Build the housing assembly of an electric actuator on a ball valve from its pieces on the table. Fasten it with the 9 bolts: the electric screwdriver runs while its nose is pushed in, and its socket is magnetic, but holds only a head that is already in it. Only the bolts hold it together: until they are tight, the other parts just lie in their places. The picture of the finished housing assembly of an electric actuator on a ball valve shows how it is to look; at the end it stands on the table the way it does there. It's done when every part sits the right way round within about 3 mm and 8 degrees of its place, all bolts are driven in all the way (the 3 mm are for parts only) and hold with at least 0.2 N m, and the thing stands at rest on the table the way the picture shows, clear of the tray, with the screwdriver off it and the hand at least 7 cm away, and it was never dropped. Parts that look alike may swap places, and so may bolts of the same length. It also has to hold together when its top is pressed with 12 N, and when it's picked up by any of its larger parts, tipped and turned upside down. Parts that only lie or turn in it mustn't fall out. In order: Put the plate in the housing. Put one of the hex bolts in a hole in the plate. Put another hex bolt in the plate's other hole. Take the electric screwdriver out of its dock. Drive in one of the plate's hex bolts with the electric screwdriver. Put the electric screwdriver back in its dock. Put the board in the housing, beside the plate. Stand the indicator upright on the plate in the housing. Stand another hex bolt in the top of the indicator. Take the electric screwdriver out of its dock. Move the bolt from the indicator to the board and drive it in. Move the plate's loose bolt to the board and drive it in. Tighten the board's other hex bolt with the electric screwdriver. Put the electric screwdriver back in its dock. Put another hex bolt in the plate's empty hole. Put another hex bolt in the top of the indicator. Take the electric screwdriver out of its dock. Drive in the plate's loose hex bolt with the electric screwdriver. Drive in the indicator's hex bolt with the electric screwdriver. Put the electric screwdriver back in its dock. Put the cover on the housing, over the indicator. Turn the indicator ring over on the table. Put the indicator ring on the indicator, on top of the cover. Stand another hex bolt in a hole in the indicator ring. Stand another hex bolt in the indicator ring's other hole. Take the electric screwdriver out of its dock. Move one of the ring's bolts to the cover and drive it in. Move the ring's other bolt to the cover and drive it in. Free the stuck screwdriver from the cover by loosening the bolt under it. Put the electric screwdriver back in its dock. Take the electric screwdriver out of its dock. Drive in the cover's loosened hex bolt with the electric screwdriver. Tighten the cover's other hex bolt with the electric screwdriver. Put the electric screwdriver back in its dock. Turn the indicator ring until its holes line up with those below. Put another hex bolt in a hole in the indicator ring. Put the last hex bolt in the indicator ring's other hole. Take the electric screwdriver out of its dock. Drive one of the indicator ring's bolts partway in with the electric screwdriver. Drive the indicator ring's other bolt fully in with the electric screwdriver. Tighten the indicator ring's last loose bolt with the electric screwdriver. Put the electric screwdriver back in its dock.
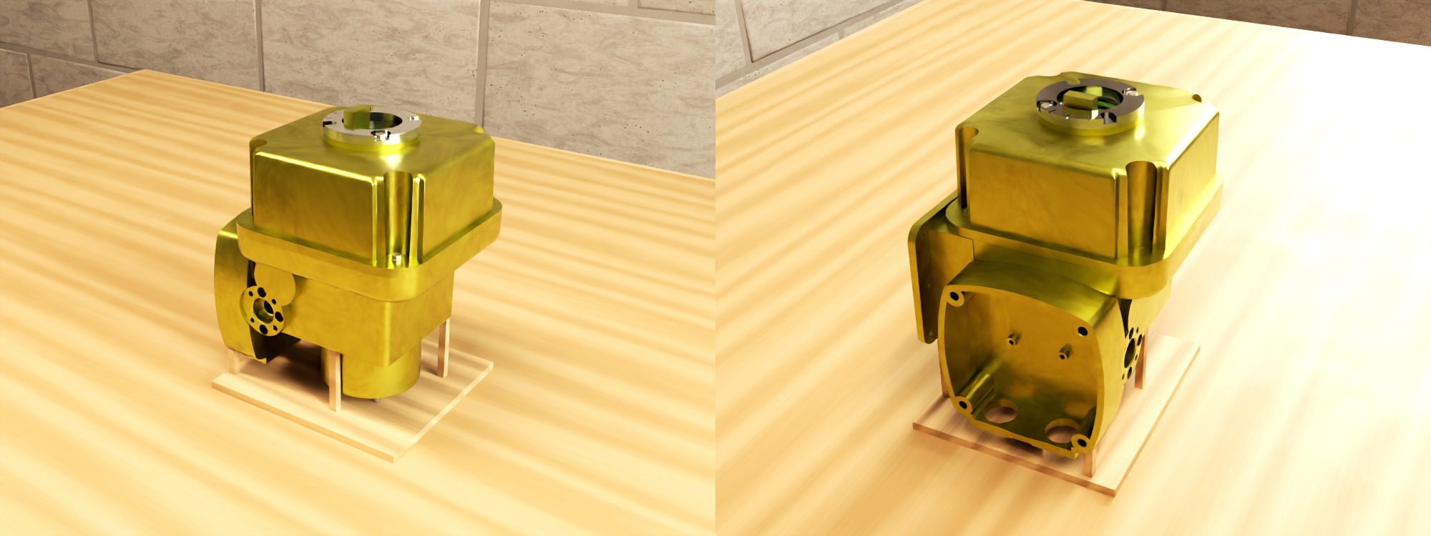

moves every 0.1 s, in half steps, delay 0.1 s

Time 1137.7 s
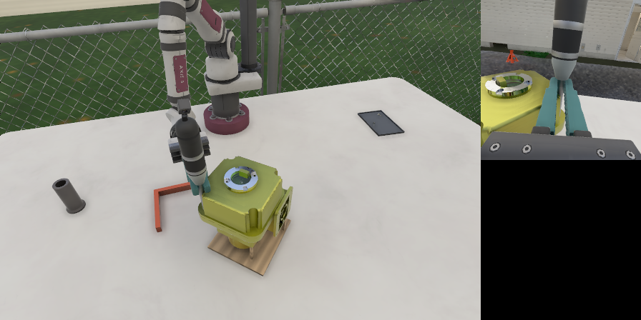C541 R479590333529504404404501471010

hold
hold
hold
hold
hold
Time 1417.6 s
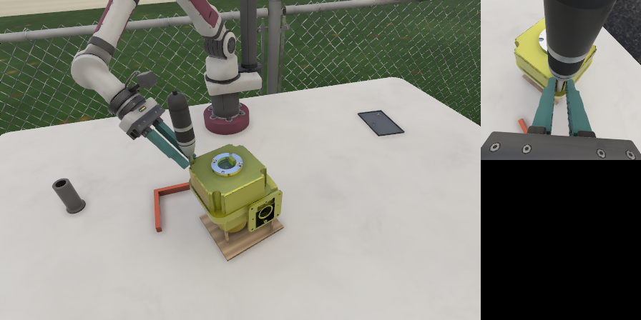C541 R471592356565569470459499409015

hold
hold
hold
hold
R502502499500500500485
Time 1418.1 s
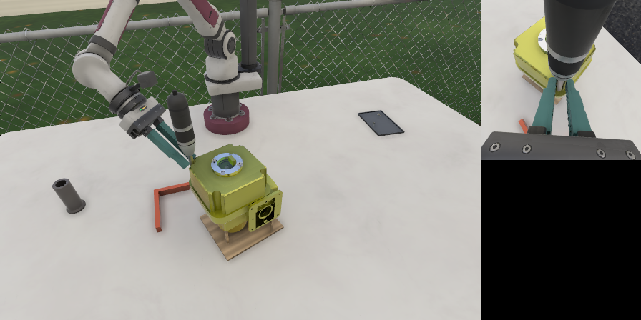C541 R471592356565570470459500409015

hold
hold
hold
hold
hold
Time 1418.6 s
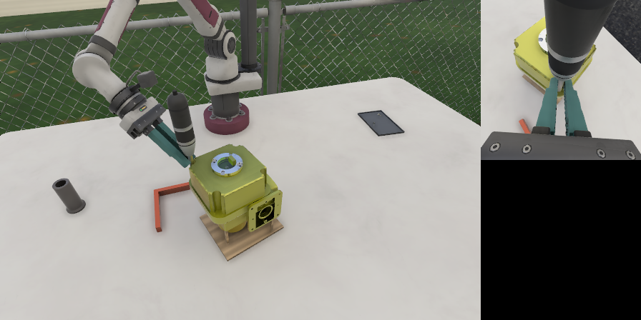C541 R471592356565570470459500409009

hold
hold
R502500499
hold
R502500499499494498500
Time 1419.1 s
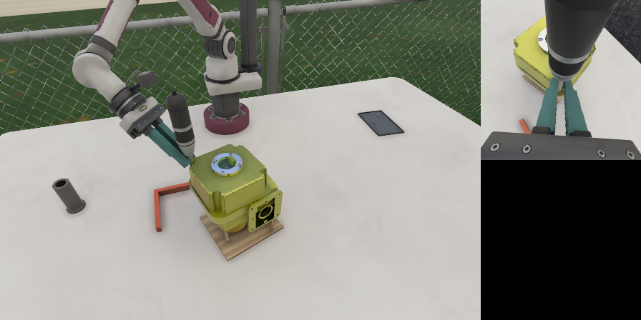C541 R471592356565570470458500409009

R504500498499456498500
R503500496499418498500
R502502495497434499500
R502502495497476499500
R503502496497498499500
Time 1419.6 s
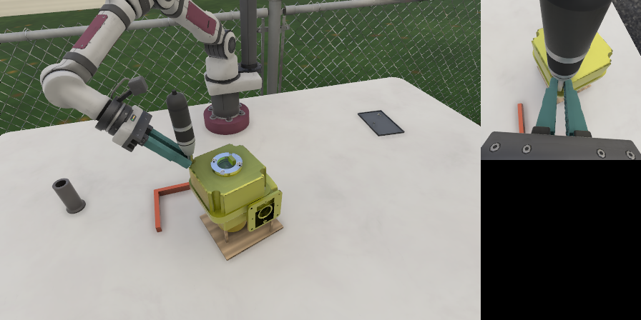C541 R471592356572570499499500400009

hold
hold
R503502496499500498515
R503502496499498498506
hold
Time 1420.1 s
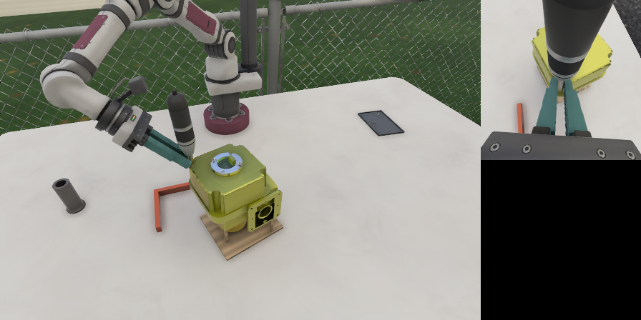C541 R471592356572569499499500400015

hold
hold
hold
hold
hold
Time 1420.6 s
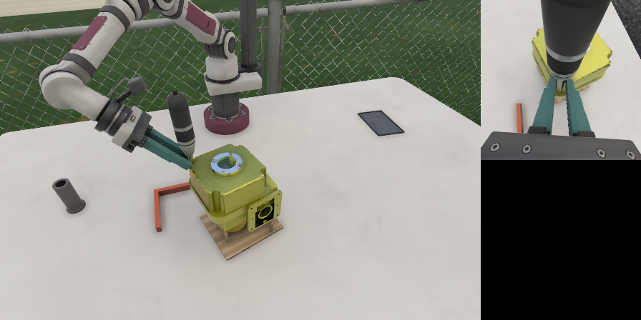C541 R471592356572569499500500400015

hold
hold
hold
hold
hold
